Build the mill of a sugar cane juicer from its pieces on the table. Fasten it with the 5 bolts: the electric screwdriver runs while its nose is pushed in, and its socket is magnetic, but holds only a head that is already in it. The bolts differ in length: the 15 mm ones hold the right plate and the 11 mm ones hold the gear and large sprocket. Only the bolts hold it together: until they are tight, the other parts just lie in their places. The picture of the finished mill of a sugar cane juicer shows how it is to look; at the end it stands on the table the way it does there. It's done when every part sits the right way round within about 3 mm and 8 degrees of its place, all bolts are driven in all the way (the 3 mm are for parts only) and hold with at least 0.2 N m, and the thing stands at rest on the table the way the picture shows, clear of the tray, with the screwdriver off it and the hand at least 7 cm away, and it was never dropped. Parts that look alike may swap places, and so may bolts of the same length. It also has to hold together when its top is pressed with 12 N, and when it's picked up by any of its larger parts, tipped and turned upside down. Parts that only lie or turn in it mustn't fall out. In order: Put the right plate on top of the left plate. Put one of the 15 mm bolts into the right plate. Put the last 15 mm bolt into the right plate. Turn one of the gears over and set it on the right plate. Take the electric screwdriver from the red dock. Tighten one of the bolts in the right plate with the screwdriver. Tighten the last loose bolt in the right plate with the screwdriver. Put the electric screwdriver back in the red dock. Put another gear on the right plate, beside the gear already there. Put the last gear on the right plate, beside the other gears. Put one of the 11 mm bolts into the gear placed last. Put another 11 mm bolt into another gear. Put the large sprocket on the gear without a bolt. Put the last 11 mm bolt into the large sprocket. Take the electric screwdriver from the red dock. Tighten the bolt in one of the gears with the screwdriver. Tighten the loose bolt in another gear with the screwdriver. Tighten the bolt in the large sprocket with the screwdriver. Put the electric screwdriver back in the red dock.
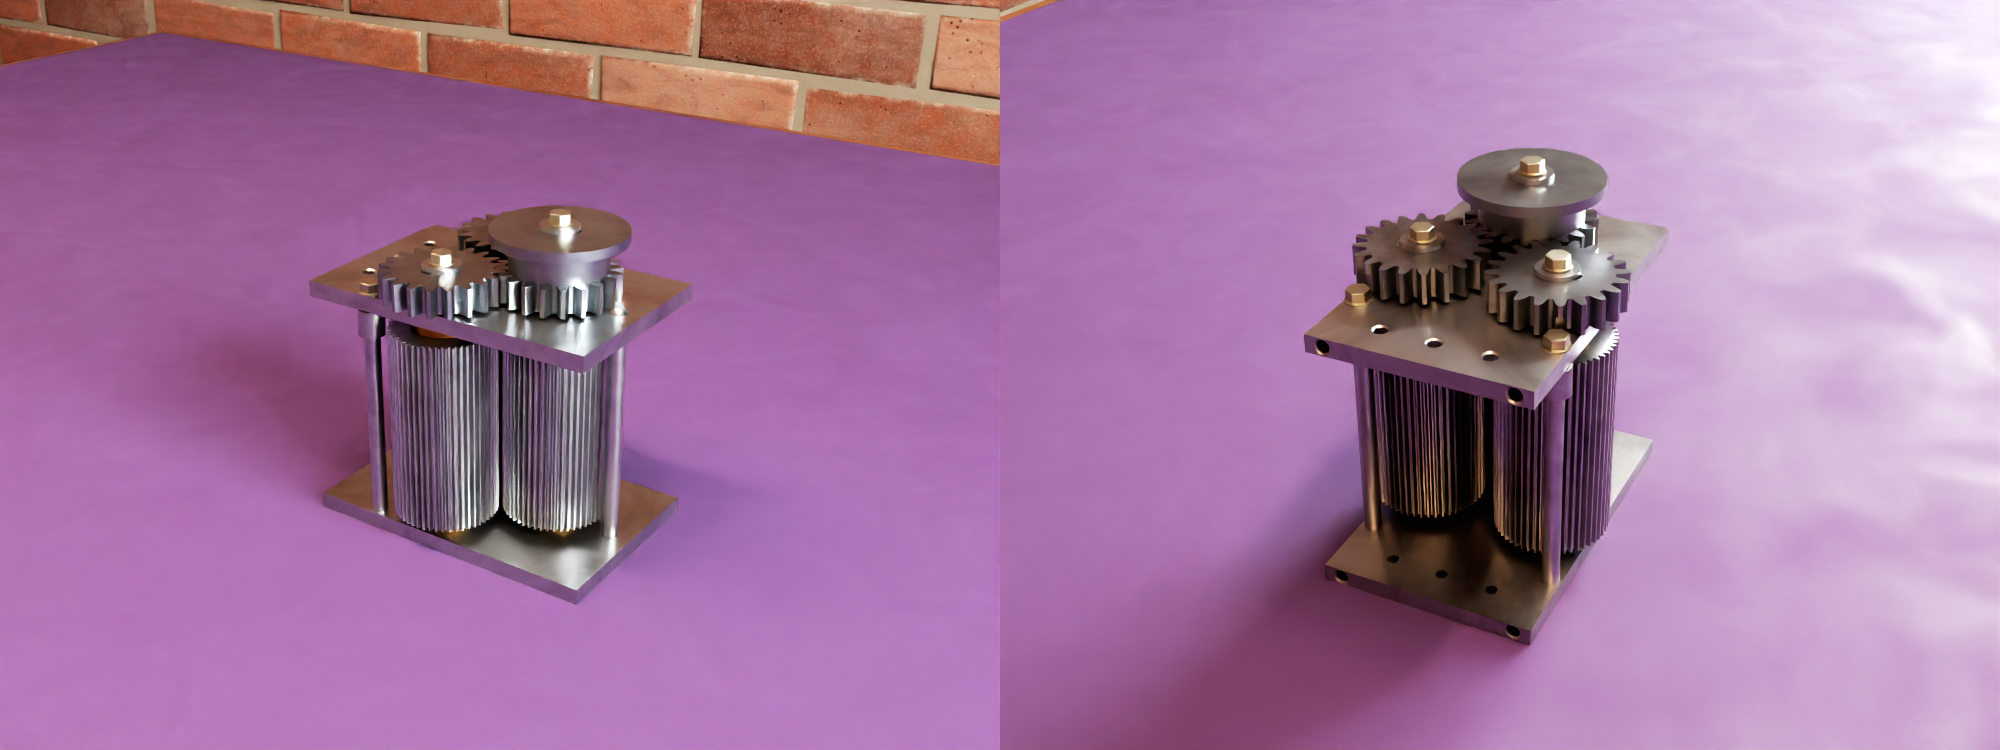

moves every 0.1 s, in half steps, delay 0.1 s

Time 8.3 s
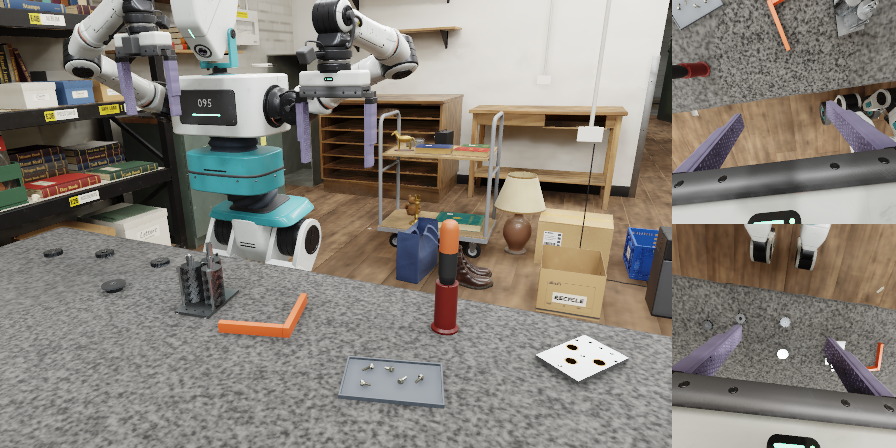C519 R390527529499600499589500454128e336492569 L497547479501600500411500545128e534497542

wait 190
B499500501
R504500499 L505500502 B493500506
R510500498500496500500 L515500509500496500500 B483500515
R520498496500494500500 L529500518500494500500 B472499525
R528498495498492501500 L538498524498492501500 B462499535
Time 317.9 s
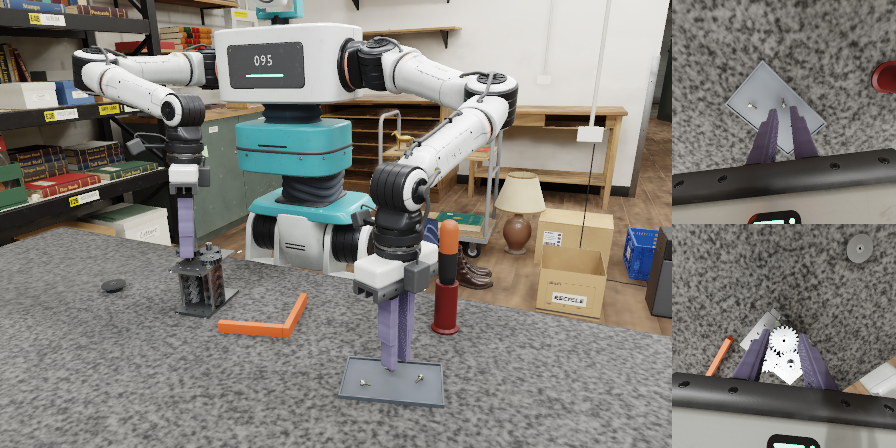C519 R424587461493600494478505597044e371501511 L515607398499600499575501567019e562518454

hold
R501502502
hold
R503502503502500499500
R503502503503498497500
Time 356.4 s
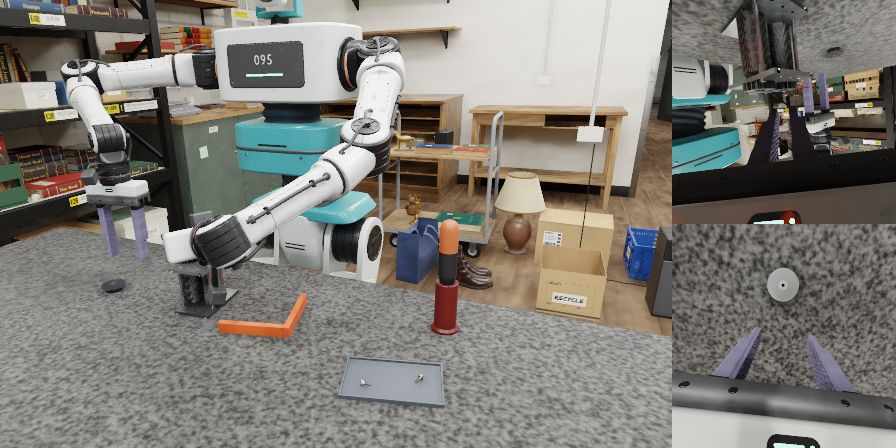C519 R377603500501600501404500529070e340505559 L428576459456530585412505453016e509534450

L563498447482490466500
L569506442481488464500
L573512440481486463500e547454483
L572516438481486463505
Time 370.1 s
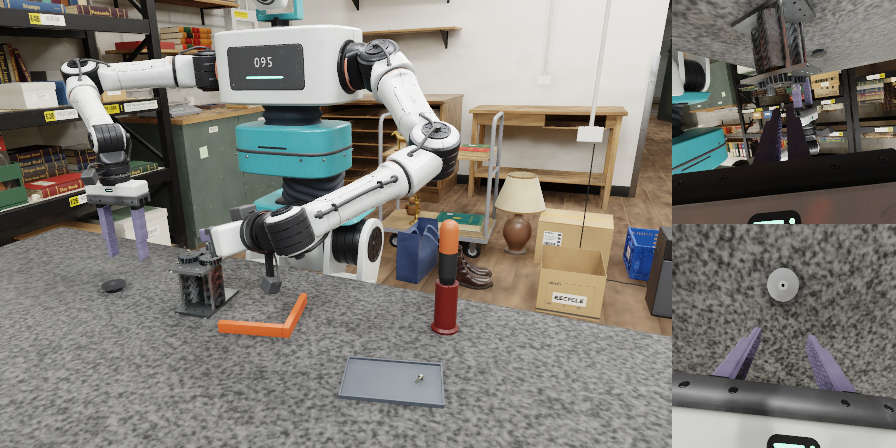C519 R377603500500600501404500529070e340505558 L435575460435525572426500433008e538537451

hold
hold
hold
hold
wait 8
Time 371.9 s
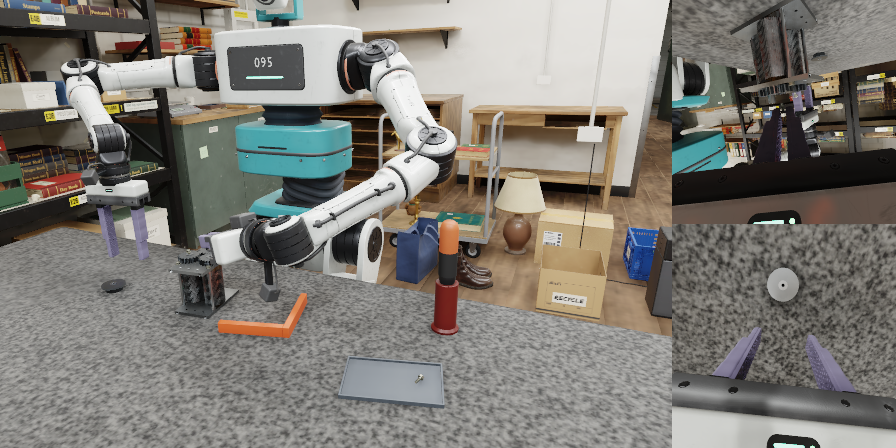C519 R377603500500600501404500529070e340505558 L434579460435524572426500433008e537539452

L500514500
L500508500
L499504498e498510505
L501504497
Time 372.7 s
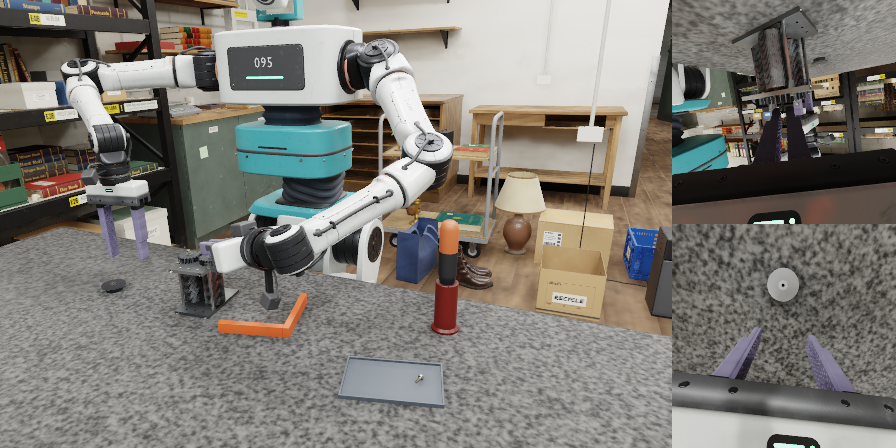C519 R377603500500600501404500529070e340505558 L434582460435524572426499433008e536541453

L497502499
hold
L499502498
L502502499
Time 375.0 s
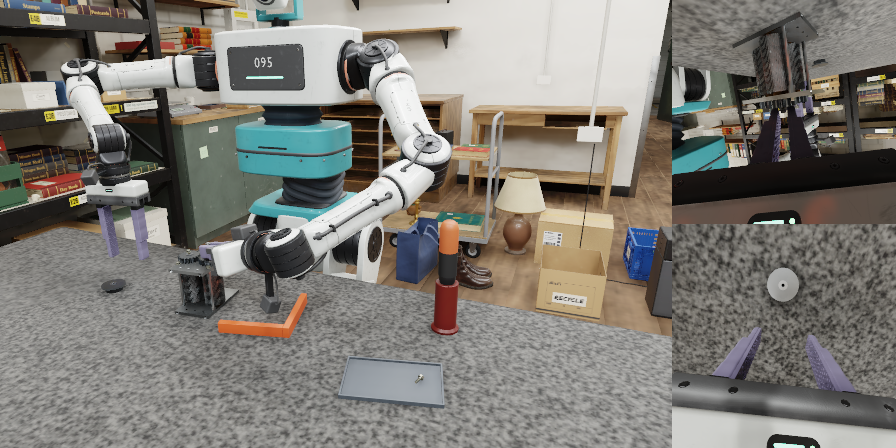C519 R377603500500600501404500529070e340505558 L434583460435524572426499433012e535542454

hold
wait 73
R499500498500494500500 L501496497
R499502492500482500500 L506482493
R498504484500466500503 L515470490497500497503
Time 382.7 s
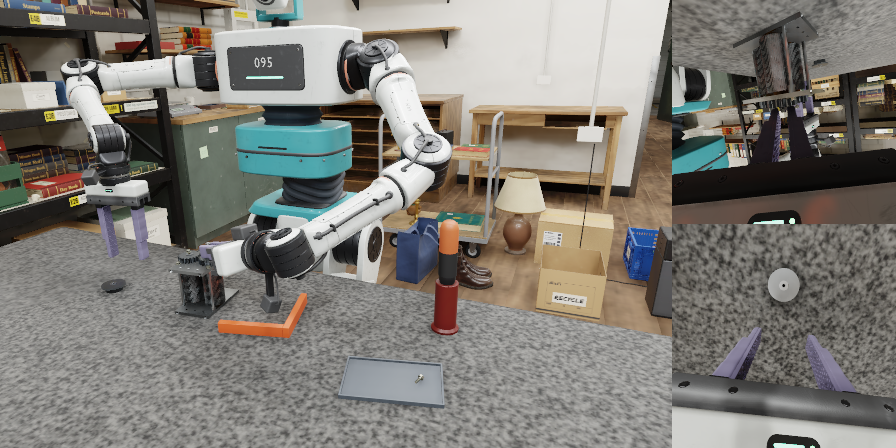C519 R377603500500600501403500526070e340505558 L435583460435524572426500433012e535542453

R498506479500450500500 L528468484493500492500
R498506475500440500500 L544476480486500486509
R500506472500436500500 L559486476478500479500
R497508471500434500494e508496471 L575494472472500473507
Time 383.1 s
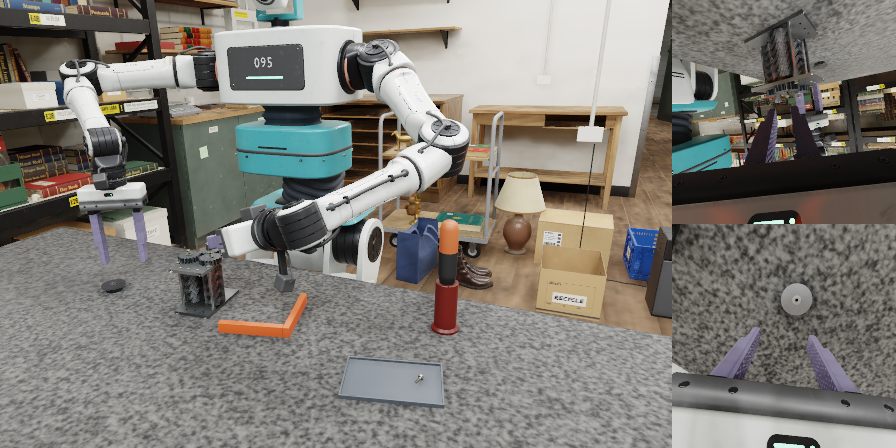C519 R376604495500600501401500487073e341505554 L442577456437535569426500432021e542536452

R497508471500434500500 L588498471466500469500e565436500
R497504471500434500493 L596496470462502466507
R498506473500436500500 L599494468462502464500
R496512474500436500500 L601496468463500461507
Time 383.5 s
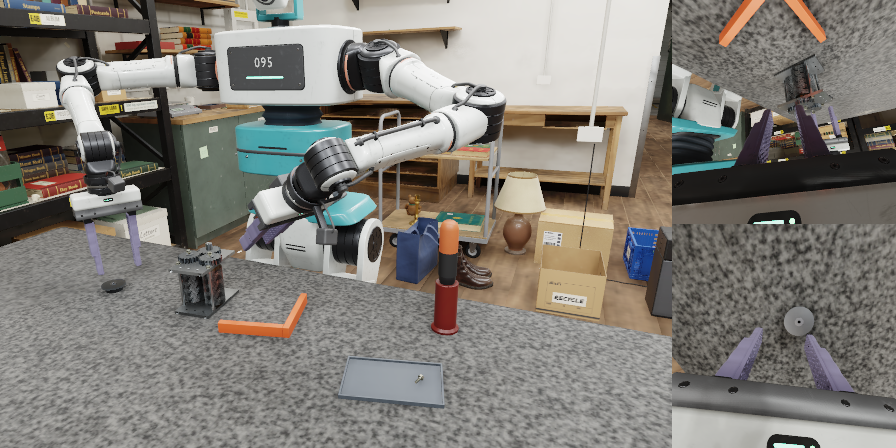C519 R375606489499600501420500441066e343504548 L462576449449566555426499432035e556522452

R496508469498436501500 L602494463461500462500
R498506473498440501500 L603492462462502464508
R498510479500450500500 L604490464463502463500
R498516486500464500500 L602488463463500463506
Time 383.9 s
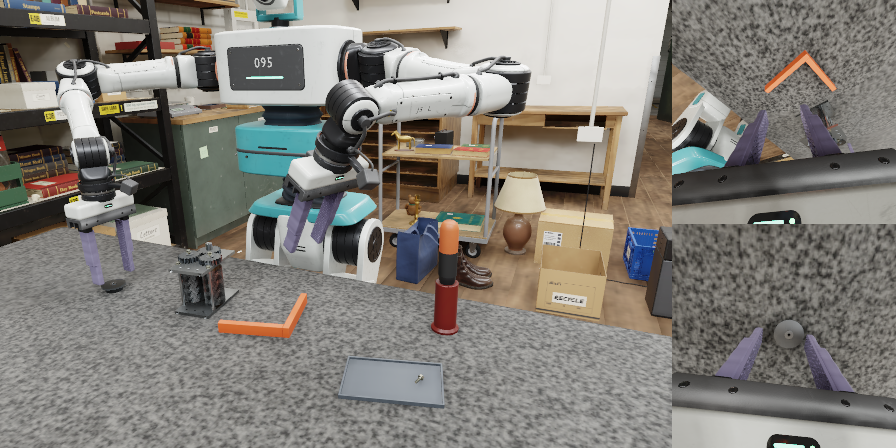C519 R374608483499600501455500411066e345505543 L485574441471591531427500432050e568512456

R499526492500480500500 L597488463464500465500
R497528497 L588488467468502468504
R497516499 L568490475474502474500
R500504500500500500470 L543494483484500483500
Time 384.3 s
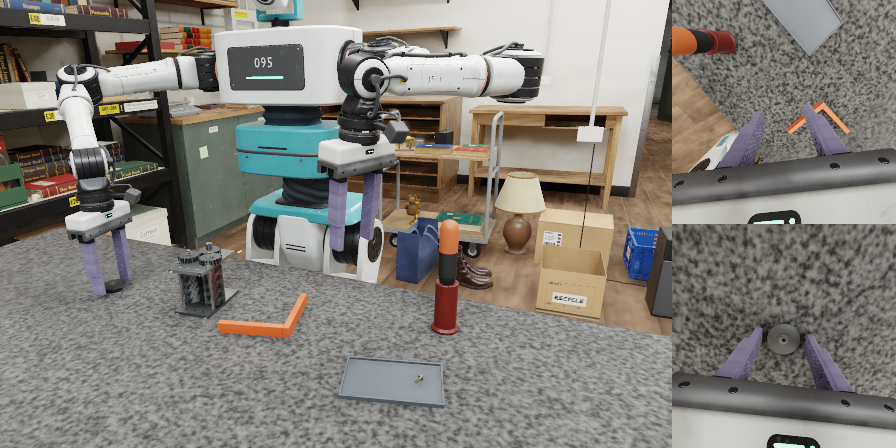C519 R373613481499600501466500406066e346508540 L505572434495600506426500432060e575507462

L520498492494500491500
hold
hold
L498500501500500500500
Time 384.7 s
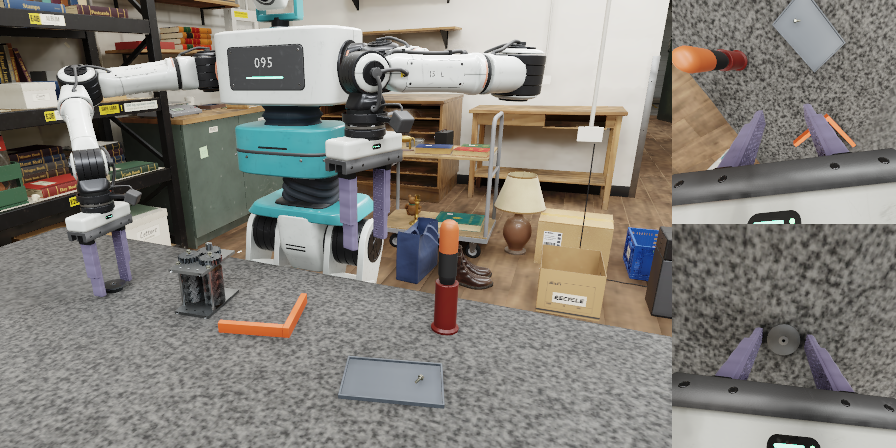C519 R373613481499600501467500406055e346509540 L509571432500600501426501432060e576506463

hold
hold
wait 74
R500498500 L502502499500502500497
R503482501 L505508491500512500507
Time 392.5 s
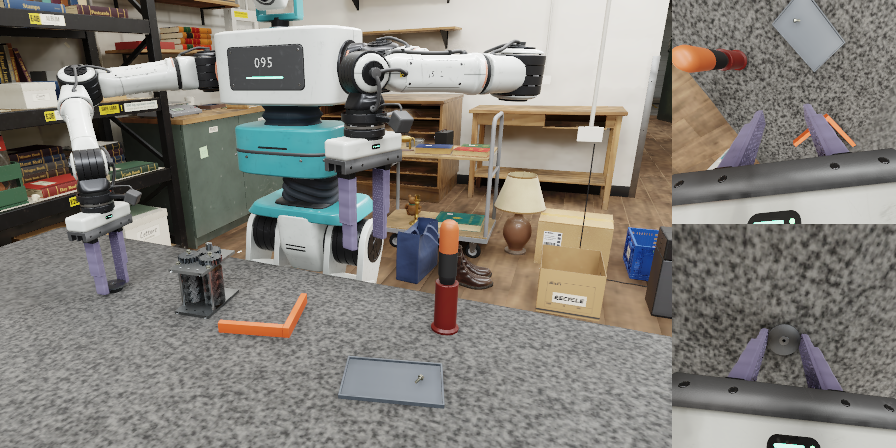C519 R373613481499600501467500406049e346508540 L508571432500600501426501432060e576506463

R504462500500504500500 L511516480499524498490e499496498
R514450497500514500500 L516526470501538497500
R527448493500524500500 L520534459501550497500
R543446489500538500500 L523540456500558496488
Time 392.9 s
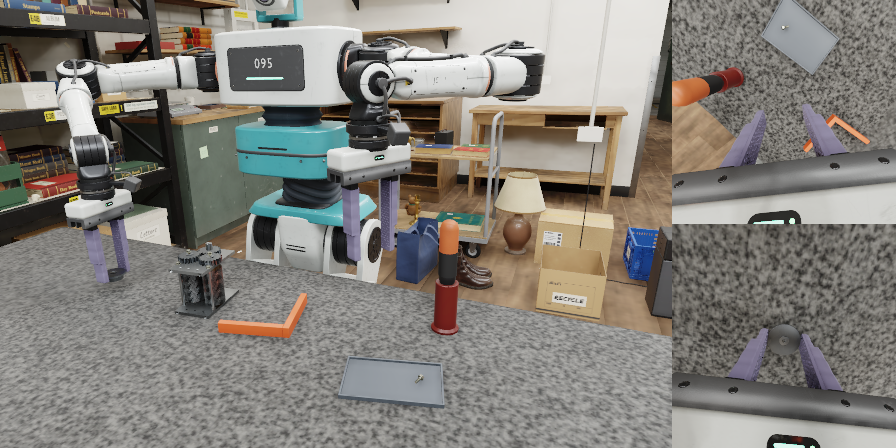C519 R375605481499600501460500408049e345505541 L511575427502600502413502451052e575506462

R558444488500552500500 L525540455500560496489
R568438486500560500500e517468467 L525538455500560496500
R571434484500564500500 L525538455501560497494e488506492
R571434482500564500500 L525540455501560497500
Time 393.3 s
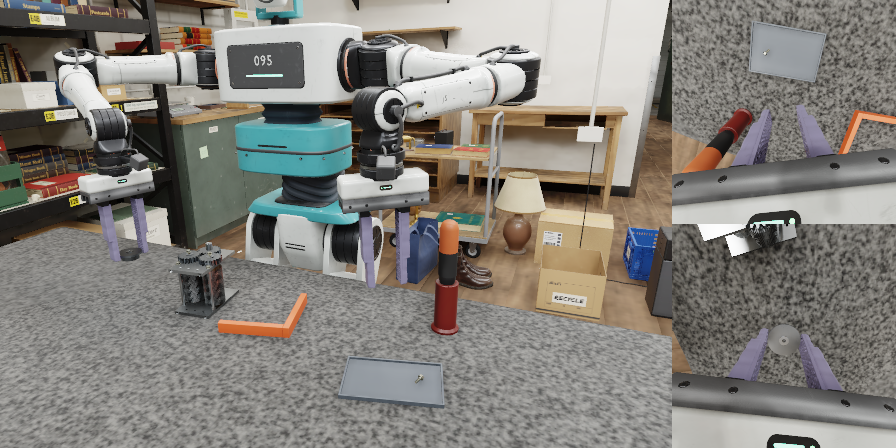C519 R389591478499600501427500431049e348500537 L517584416505600501400505494033e573507460

R568436487502562499500e527468465 L525544455502560495494
R566436486499562498500 L524540453502562495500e481512486
R562444488499560498500 L525542455503560497494
R564450487500558500500 L525538455503558497500
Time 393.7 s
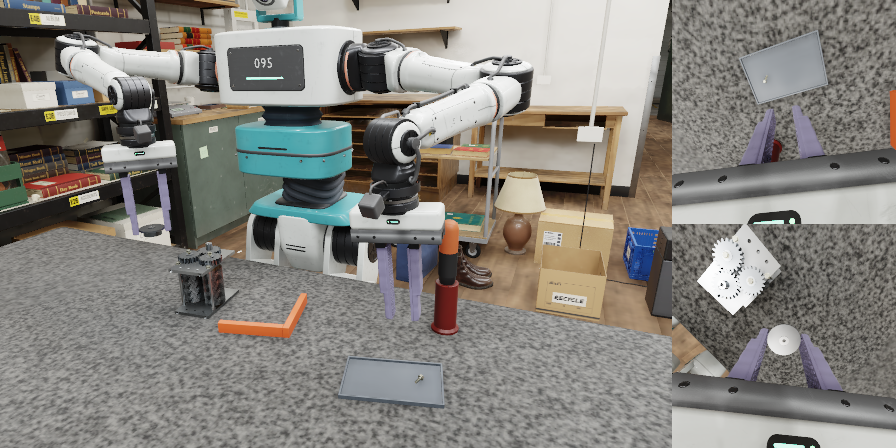C519 R404578475500600501404500472049e354492529 L522593406508600501408507539021e569512458

R564460487502558499500 L527540459505558496497
R563466485500558500500 L523534465503550497500
R561478486500558500500 L517530474503538497500
R562498488499558498500 L510528483501522497500
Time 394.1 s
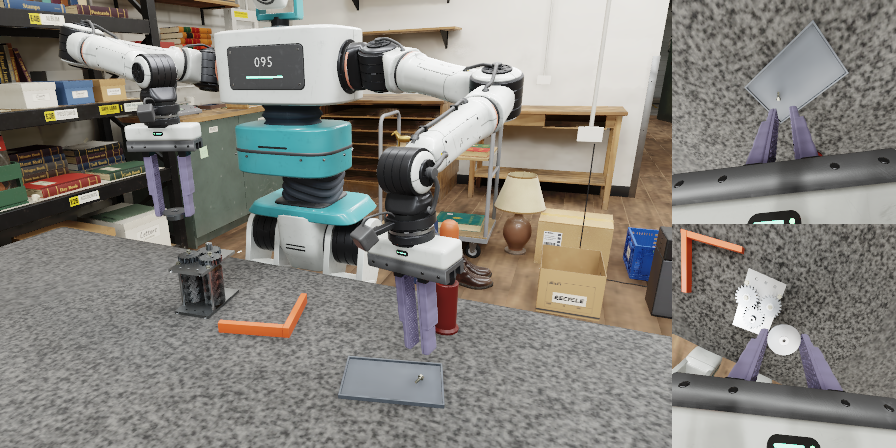C519 R419570472500600501401500516049e361487521 L527602397511599501430507571018e565514455

R562520488499556498500 L503528490500510500500
R552536490500546500500 L501518497
R537542491500534500500
R521544498498520501500 L500500500
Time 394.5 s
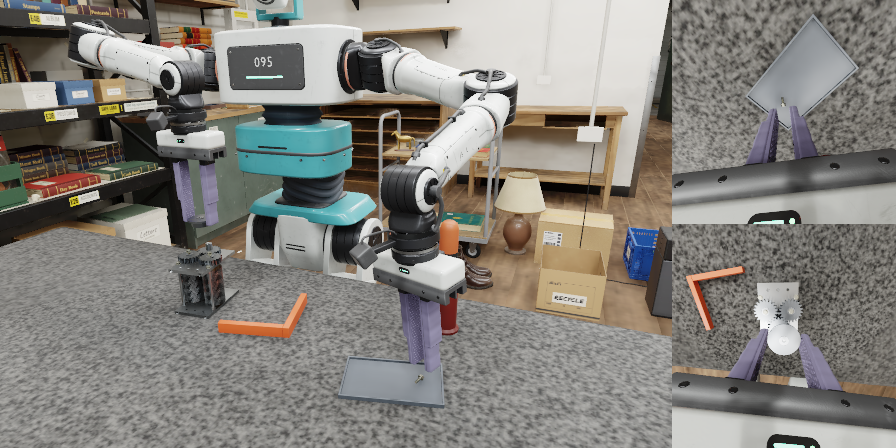C519 R431575469501600502414500552049e371488513 L527606395511599501436507577018e562516454

R508542503
R501524502
R498508501
hold
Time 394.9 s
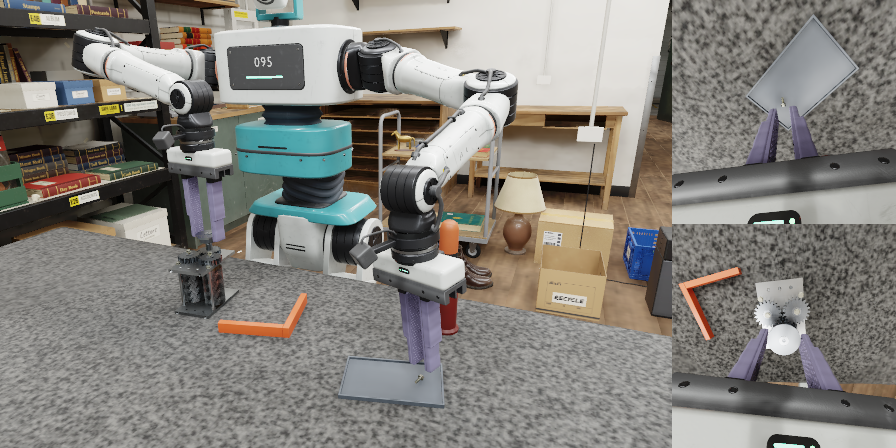C519 R433582469501600501418500557049e373492510 L527606395511599500436507577018e562516454

hold
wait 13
R500500500499502498500
R500502500
R500504500
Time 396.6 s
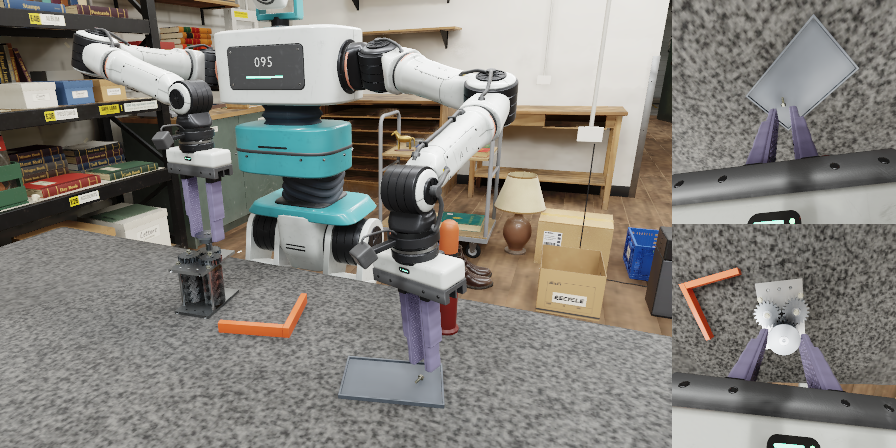C519 R433582469501600501418501557049e372492511 L527606395511599500436507576018e562516454

R500506500
R500504500500496500500
R500502500500494500500
R500500500500504500500
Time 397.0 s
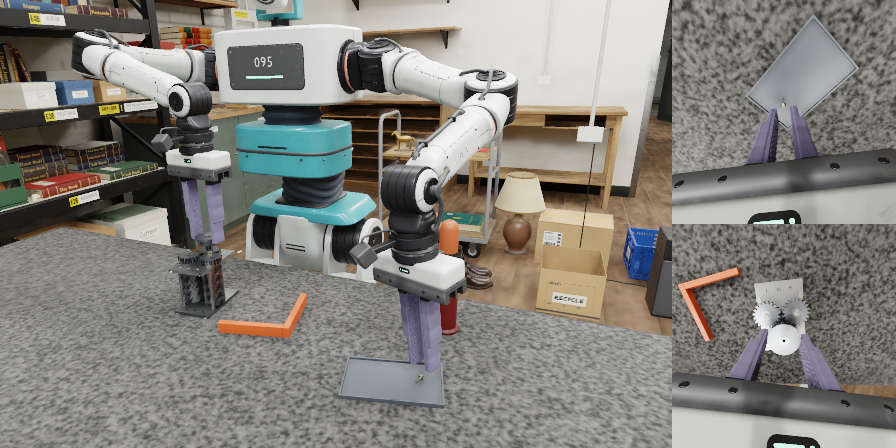C519 R433583469501600501417501556049e372493511 L527606395511599500436507576018e562516454

R500500500500510500500
R500500500500500500500
R500502500500492500500
R502502499502500499500
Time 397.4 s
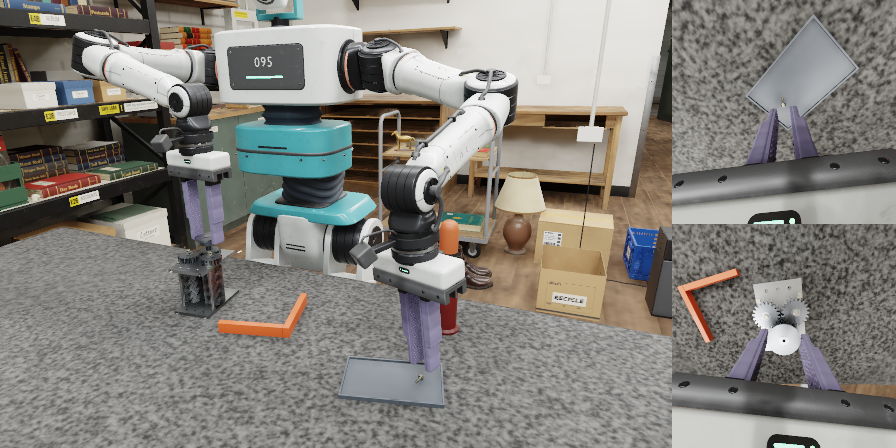C519 R433583469501600500418501557049e372493511 L527606395511599500436507576018e562516454

R502502499502508499500
R500502500500500500500
R499500503498492501500
R498500501500500500500e502492499
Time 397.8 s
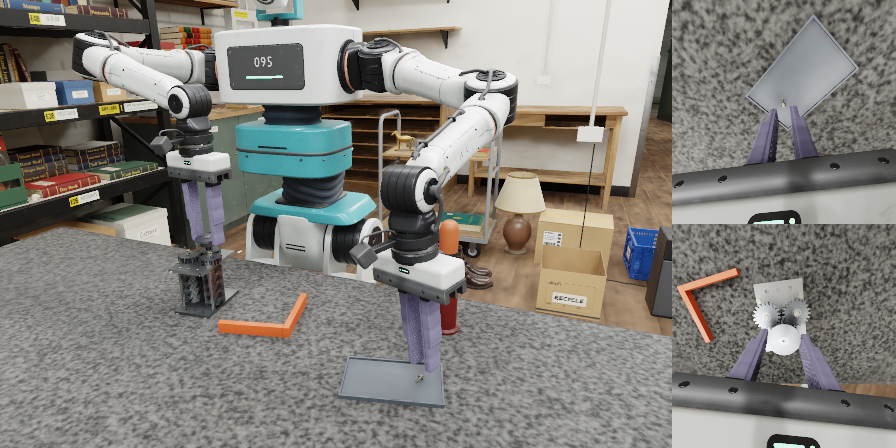C519 R433584469502600501418501557049e373493510 L527606395511599500436507576018e562516454

R498500501500510500500
R498504501501504502500
R500508500501496502500
R500510500
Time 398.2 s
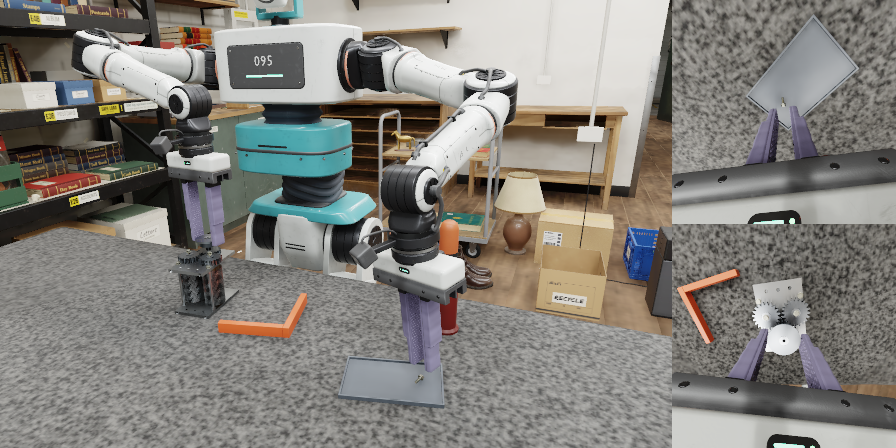C519 R433584469501600501419501559049e373492510 L527606395511599500436507576018e562516454

R500510500
R500506500
R500504500
R500504500
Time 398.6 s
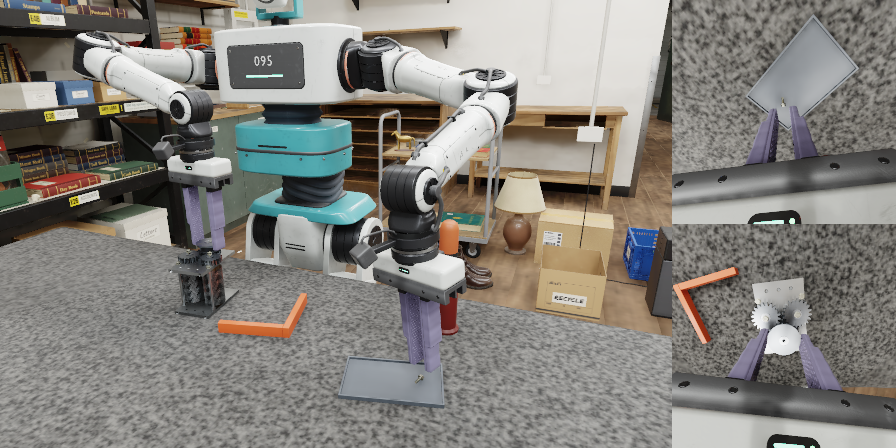C519 R433586469501600501418500557049e373493510 L527606395511599500436507576018e562516454

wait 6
R500502500500500500514
R500502500500500500508
hold
hold
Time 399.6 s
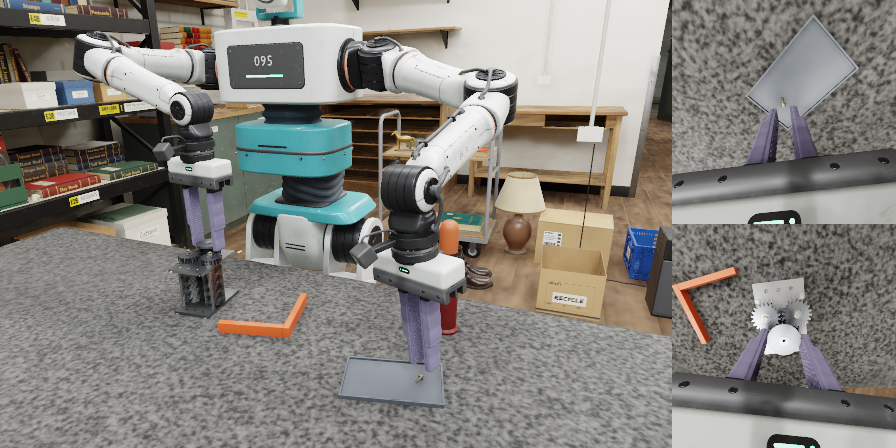C519 R433586469501600501418500557049e373494510 L527606395511599500436507576018e562516454

hold
hold
hold
hold
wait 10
